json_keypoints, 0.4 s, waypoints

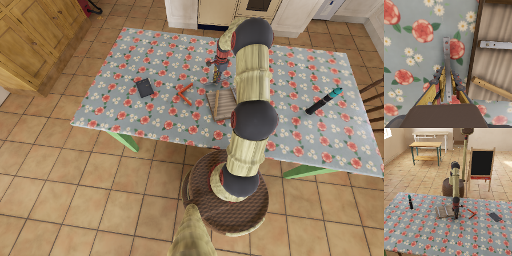R 672 -225 803, 1 0 -100, -100 -1 -1, 14. Base. Camera 36 170 1623, 38 -13 -92, -31 -95 0
{"arm": {"points": [671.0, -225.0, 923.4, 688.9, -225.0, 803.5, 654.8, -225.4, 803.3]}, "base": [0.0, 0.0, 0.000]}

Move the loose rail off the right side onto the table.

{"arm": {"points": [671.5, -225.2, 913.2, 682.4, -225.5, 793.2, 662.4, -225.7, 793.1]}, "base": [0.0, -0.1, 0.000]}
